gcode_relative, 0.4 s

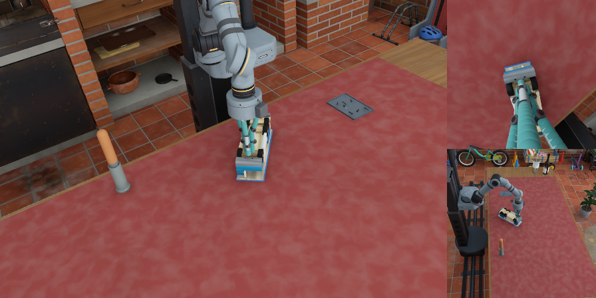R 558 -201 97, 3 -4 -100, -18 -98 3, 6. Base. Camera 1436 -639 906, -72 29 -63, 46 88 -13

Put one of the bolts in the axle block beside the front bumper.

G91 G1 X0.0 Y0.0 Z0.0 A0.0 B0.0 C0.0 S20.6
